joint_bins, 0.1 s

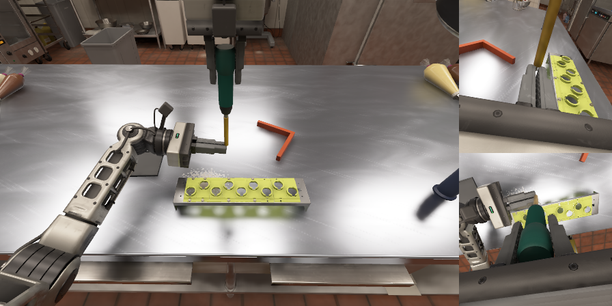R joints 112 5 -91 65 -71 99 -119, 486 8 277, 2 0 -100, 0 -100 0, 34. L joints 30 16 -20 79 -77 76 -75, 484 20 98, 0 -99 -13, -100 1 0, 3. Torso joints 325. Base. Head 0 45. Camera 122 0 441, 71 0 -71, 0 -100 0

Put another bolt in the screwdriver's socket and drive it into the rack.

128 127 128 126 128 129 127 57 128 128 128 128 128 128 128 10 128 128 128 128 128 128
